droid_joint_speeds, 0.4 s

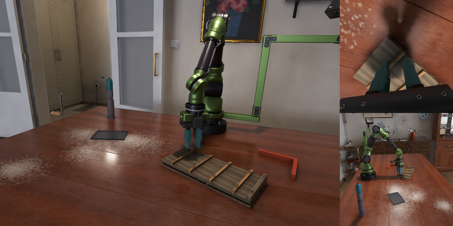R joints -12 19 -17 123 -2 44 -54, 339 -16 55, 1 0 -100, -52 86 0, 30. Camera 1030 119 371, -91 -30 -27, -32 95 3

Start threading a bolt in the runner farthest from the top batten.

[0.04, 0.00, 0.05, 0.00, -0.02, -0.01, -0.22, 0.68]
